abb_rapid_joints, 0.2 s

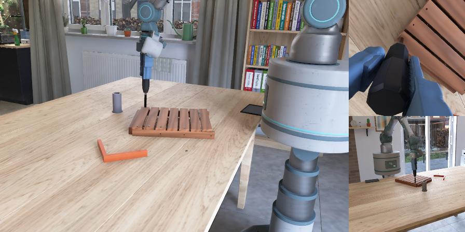R joints -6 49 90 2 39 -42, 643 66 175, 3 3 -100, -71 71 0, 29. Torso joints 285. Base. Camera 65 1122 405, 37 -87 -32, -92 -40 3
MoveAbsJ [-5.6,49.4,90.3,2.2,38.5,-41.9], vmax, fine, tool0;
g_MoveTo 29.0;
Set_torso [284.9];
Set_base [0.0,0.0,0.0];

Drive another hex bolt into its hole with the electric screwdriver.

MoveAbsJ [-5.6,49.8,90.5,1.7,37.7,-41.1], vmax, fine, tool0;
g_MoveTo 0.0;
Set_base [0.0,-0.1,0.0];
